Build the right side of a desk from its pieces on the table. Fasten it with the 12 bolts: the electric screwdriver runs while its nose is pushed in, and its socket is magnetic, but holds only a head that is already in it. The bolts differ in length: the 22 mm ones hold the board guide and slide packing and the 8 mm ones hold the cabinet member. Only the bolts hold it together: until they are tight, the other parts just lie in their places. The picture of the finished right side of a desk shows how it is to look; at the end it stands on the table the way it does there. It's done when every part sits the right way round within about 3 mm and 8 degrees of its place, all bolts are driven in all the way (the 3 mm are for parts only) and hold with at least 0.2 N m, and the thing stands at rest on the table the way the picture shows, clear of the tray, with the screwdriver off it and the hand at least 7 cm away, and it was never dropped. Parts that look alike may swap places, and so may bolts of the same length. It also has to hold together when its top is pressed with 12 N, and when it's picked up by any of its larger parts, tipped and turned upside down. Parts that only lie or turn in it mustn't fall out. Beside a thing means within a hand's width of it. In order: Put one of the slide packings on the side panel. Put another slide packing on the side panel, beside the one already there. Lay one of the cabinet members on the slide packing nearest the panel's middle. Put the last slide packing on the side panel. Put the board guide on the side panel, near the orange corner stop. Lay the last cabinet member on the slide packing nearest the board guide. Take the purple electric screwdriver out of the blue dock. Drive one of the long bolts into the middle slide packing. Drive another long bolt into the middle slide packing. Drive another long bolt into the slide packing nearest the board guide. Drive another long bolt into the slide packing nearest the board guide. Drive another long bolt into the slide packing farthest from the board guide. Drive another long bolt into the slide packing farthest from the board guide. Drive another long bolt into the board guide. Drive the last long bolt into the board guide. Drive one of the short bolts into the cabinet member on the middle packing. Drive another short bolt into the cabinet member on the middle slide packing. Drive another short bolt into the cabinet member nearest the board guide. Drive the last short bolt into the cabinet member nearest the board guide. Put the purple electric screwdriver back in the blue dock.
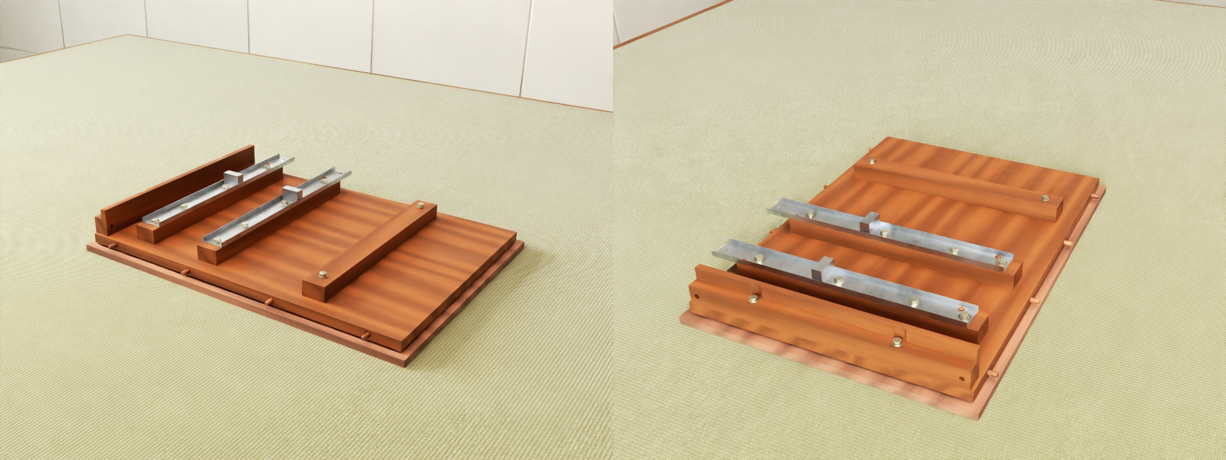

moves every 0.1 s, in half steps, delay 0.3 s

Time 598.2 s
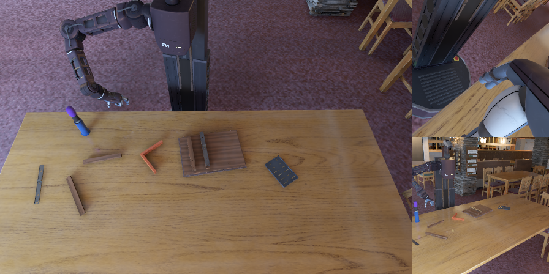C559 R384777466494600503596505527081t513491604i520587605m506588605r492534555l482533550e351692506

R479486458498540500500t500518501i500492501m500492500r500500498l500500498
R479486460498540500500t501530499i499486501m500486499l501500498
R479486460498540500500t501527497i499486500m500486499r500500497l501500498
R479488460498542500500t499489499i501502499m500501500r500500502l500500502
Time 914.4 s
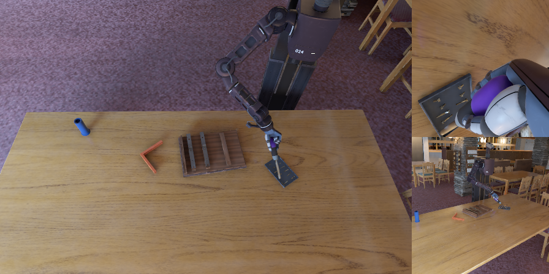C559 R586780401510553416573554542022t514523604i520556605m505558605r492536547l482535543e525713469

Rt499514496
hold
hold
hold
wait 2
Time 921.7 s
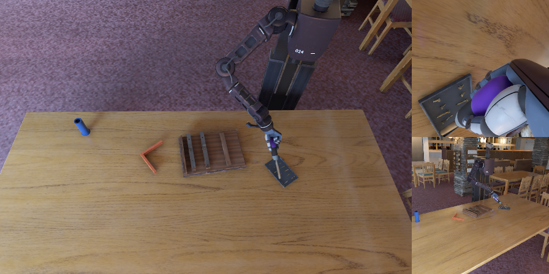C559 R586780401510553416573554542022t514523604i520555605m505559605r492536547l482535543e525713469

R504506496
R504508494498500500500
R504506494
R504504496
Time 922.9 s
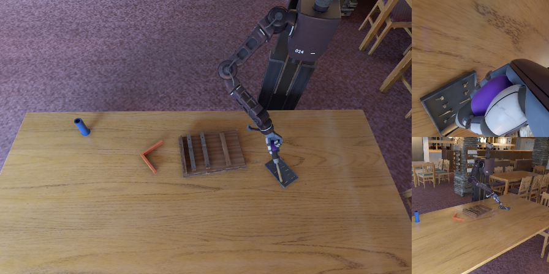C559 R587783397510551414573555541022t514523604i520555605m505559605r492536547l482535543e528715467

R506498496
hold
R500498500
hold
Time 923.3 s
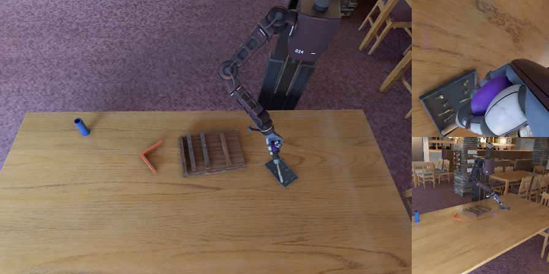C559 R587783397510551414573555541022t514523604i520555605m505558604r492536547l482535543e528715466

hold
hold
hold
hold
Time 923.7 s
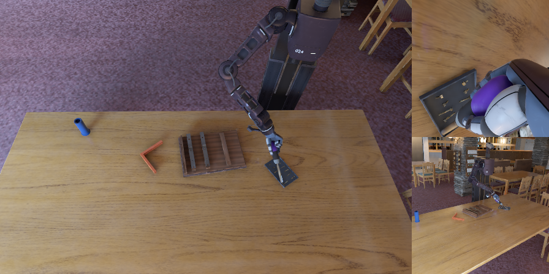C559 R587783397510551414573555541022t514523604i520555605m505558604r492536547l482535543e528715466

hold
R500500498500498500500t499514496
hold
R500500496
R502500496
R512506500494504504500t500514496
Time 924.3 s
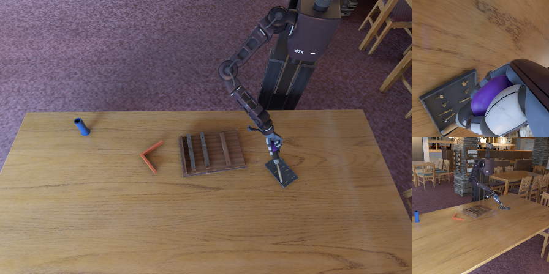C559 R587783397511551414573555542022t514523604i520555605m505558604r492536547l482535543e528714466

R520516506486508508500
R512528510476504508500
R498532508472496508500
R486526502476486510500
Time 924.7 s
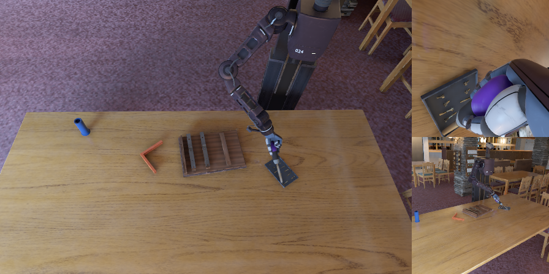C559 R588784397509549413572557539022t514523604i520555605m505558604r492536547l482535543e529718468

R478514494486478512500
R478490484502476516500
R486472480514482520500
R504466484518494522500
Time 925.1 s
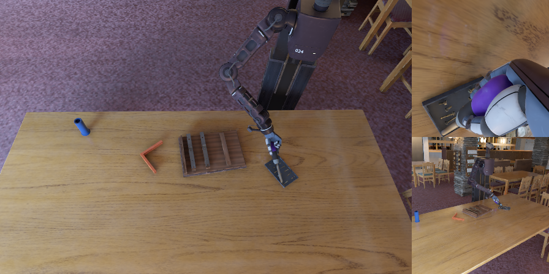C559 R587789399510536407567567533022t514523604i520555605m505558604r492536547l482535543e529722472

R520472490516504522500
R528490500504512518500
R530508506490514514500
R514526508478506510500
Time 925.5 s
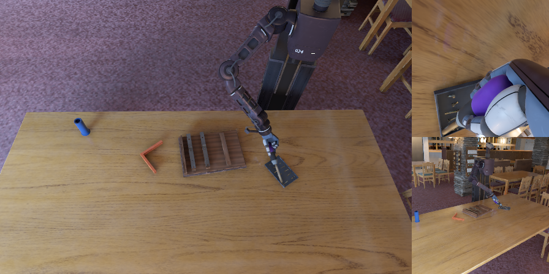C559 R585785397513544411555571544022t514523604i520555605m505558604r492536547l482535543e529711462

R500532506472496508500
R484524500478484510500
R480510494488478514500t499514496
R482488486502478518500
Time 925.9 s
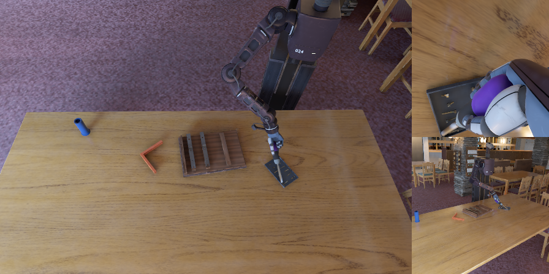C559 R588786398505539408551579536022t514523604i520555605m505558604r492536547l482535543e531720467

R490474482514482520500
R504468484518492520500
R518472488516504520500
R528490500504512518500
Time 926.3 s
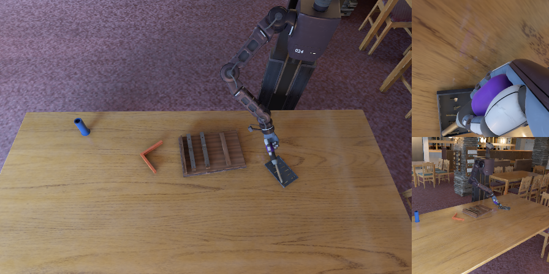C559 R585787397513535407538585537022t514523604i520555605m505558604r492536547l482535543e530714464

R530506506492514514500
R516526510478506510500
R502532508472496510500
R484528502476484510500
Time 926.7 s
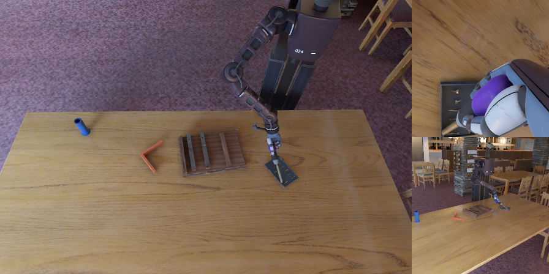C559 R587784397506543410529586543022t514523604i520555605m505558604r492536547l482535543e534713459

R476510494488476512500
R478492488502476516500
R490474482514482520500
R508468484518494522500e517442442
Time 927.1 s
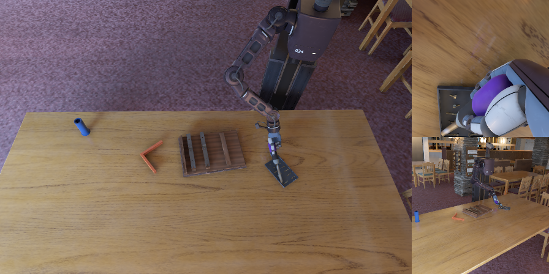C559 R586788398508529405522593530022t514523604i520555605m505558604r492536547l482535543e533718464

R520472488516504520500
R528488498506512518500
R526508506492512514500
R516522510480506512500
